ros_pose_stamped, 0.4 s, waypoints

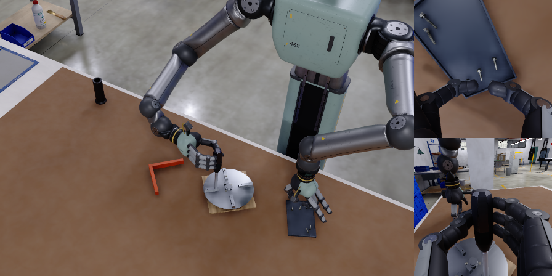R 498 -152 195, 11 99 -3, 99 -11 3, 23, tips 0 -21 145, 23 20 146, 0 20 146, -23 19 147. L 403 144 24, 1 4 -100, -14 -99 -4, 12, tips 0 16 129, 23 -102 129, 0 -14 131, -23 -101 131. Base. Camera 1499 333 1477, -61 -32 -73, -48 88 2
right_pose: {position: {x: 0.4976, y: -0.1523, z: 0.1949}, orientation: {x: -0.528, y: -0.486, z: -0.528, w: 0.454}}
right_gripper: {position: 0.0226}
right_thumb: {thumb_x: 0.0000, thumb_y: -0.0208, thumb_z: 0.1446}
right_index: {index_x: 0.0230, index_y: 0.0201, index_z: 0.1465}
right_middle: {middle_x: 0.0000, middle_y: 0.0195, middle_z: 0.1462}
right_ring: {ring_x: -0.0230, ring_y: 0.0188, ring_z: 0.1468}
left_pose: {position: {x: 0.4035, y: 0.1436, z: 0.0245}, orientation: {x: -0.997, y: 0.070, z: -0.001, w: 0.020}}
left_gripper: {position: 0.0119}
left_thumb: {thumb_x: 0.0000, thumb_y: 0.0158, thumb_z: 0.1289}
left_index: {index_x: 0.0230, index_y: -0.1025, index_z: 0.1289}
left_middle: {middle_x: 0.0000, middle_y: -0.0138, middle_z: 0.1306}
left_ring: {ring_x: -0.0230, ring_y: -0.1011, ring_z: 0.1306}
base: {forward: 0.0000, left: 0.0000, turn_left: 0.000}

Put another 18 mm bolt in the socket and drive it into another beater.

right_pose: {position: {x: 0.4968, y: -0.1524, z: 0.1899}, orientation: {x: -0.530, y: -0.487, z: -0.525, w: 0.454}}
right_gripper: {position: 0.0076}
right_thumb: {thumb_x: 0.0000, thumb_y: 0.0066, thumb_z: 0.1320}
right_index: {index_x: 0.0230, index_y: 0.0055, index_z: 0.1412}
right_middle: {middle_x: 0.0000, middle_y: 0.0061, middle_z: 0.1419}
right_ring: {ring_x: -0.0230, ring_y: 0.0038, ring_z: 0.1409}
left_pose: {position: {x: 0.4049, y: 0.1450, z: 0.0209}, orientation: {x: -0.998, y: 0.065, z: -0.001, w: 0.020}}
left_gripper: {position: 0.0088}
left_thumb: {thumb_x: 0.0000, thumb_y: 0.0138, thumb_z: 0.1279}
left_index: {index_x: 0.0230, index_y: -0.1005, index_z: 0.1309}
left_middle: {middle_x: 0.0000, middle_y: -0.0117, middle_z: 0.1296}
left_ring: {ring_x: -0.0230, ring_y: -0.1011, ring_z: 0.1296}
base: {forward: 0.0000, left: 0.0001, turn_left: 0.000}
